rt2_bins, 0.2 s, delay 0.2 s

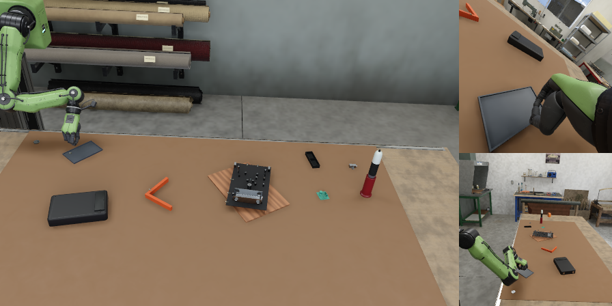R 347 -467 799, -1 -8 -100, -9 -99 8, 0, tips 18 39 106, 19 51 108, 7 45 63, -10 44 56. Base. Camera 979 -2028 1953, 3 80 -60, 100 -1 4

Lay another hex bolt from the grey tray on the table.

0 134 108 131 122 123 108 255 128 128 128 128 128 128 128 128 128 128 128 128 128 128 128
